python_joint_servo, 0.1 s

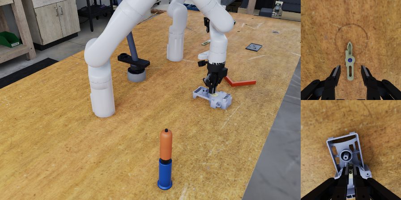R joints 40 43 -6 94 6 44 -68, 425 14 61, 1 0 -100, 33 94 0, 8. L joints -58 31 28 118 -23 37 25, 138 703 84, 0 0 -100, 98 -22 0, 50. Camera 752 -1003 692, -46 69 -56, 84 55 -1
right.servo_j([0.693, 0.743, -0.102, 1.639, 0.107, 0.761, -1.183])
right.gripper.move(0.008)
left.servo_j([-1.015, 0.537, 0.488, 2.055, -0.409, 0.639, 0.429])
left.gripper.move(0.050)

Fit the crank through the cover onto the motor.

right.servo_j([0.691, 0.749, -0.103, 1.630, 0.105, 0.771, -1.181])
right.gripper.move(0.023)
left.servo_j([-1.021, 0.544, 0.482, 2.059, -0.415, 0.628, 0.435])
